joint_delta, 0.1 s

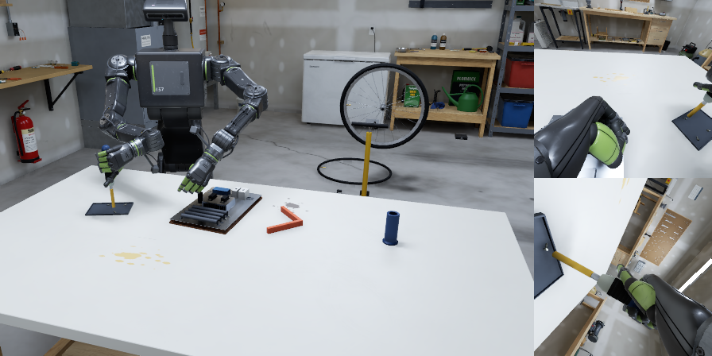R joints 53 0 -56 57 -35 -101 6, 613 -197 927, -7 -96 -26, 100 -6 -5, 0, tips 65 96 78, 21 30 71, 5 29 61, -11 28 56, -27 37 70. L joints 74 30 -95 58 119 -31 13, 638 96 857, -17 -62 -77, -98 15 10, 0, tips 21 -44 80, 17 -47 124, 6 -44 74, -10 -40 66, -22 -38 60. Torso joints 424. Base. Camera 2142 323 1476, -93 4 -36, 4 100 0

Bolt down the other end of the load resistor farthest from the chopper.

R497500501500500502504501t499499502i500500498m500502498r500501498l500500497 Lt500500500i500500500m500500501r500500500l500500500 B500500500
